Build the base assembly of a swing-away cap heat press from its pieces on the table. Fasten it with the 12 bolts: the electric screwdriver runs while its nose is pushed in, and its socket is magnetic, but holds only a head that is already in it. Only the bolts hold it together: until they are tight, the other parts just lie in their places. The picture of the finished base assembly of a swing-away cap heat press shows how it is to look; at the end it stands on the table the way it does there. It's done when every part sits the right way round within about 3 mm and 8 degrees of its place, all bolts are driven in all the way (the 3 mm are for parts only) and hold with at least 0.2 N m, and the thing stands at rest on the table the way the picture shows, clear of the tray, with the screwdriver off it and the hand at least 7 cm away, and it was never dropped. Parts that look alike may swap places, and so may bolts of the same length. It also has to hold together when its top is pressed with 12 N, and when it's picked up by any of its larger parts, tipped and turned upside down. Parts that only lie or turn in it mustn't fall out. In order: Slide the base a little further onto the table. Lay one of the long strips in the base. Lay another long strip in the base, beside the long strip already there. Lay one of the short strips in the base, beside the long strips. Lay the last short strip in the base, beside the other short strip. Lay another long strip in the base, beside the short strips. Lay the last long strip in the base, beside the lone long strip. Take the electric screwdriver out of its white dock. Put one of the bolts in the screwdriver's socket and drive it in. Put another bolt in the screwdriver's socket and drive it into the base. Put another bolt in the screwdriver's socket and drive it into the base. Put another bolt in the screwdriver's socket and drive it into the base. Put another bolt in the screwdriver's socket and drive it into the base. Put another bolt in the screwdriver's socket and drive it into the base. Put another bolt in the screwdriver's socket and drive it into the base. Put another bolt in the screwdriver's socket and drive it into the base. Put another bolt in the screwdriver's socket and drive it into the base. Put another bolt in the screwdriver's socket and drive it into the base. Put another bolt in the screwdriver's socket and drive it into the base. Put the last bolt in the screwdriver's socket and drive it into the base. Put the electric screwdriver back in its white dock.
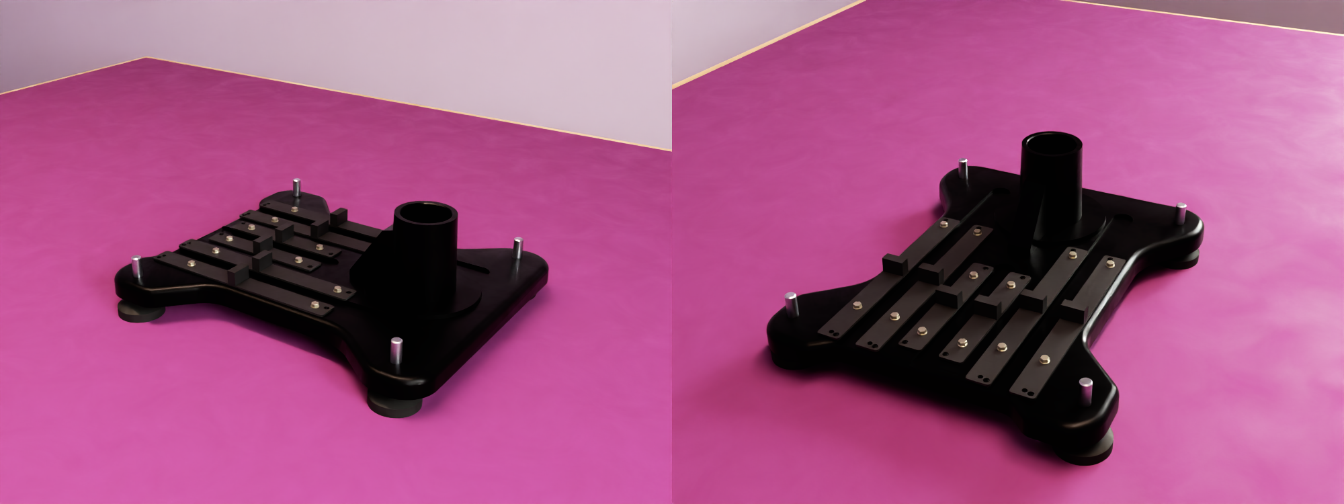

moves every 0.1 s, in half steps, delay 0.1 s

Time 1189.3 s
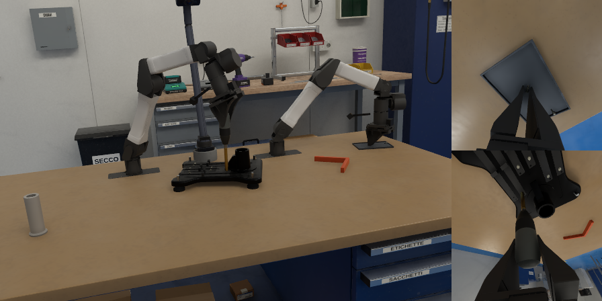C514 R494569602534592481548500588037 L649618689502600501566498575011

hold
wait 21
L503502500500500500489
R516492493497500491500
R513496493
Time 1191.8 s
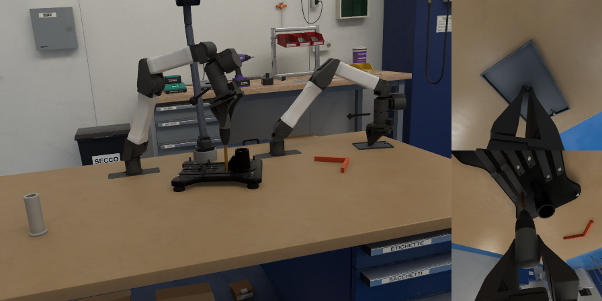C514 R494569602535592481548500588037 L649618689502600501566498575006

R511502494499500493500
R509506497499500493500
R506514497500500494500
R503518500501502496500
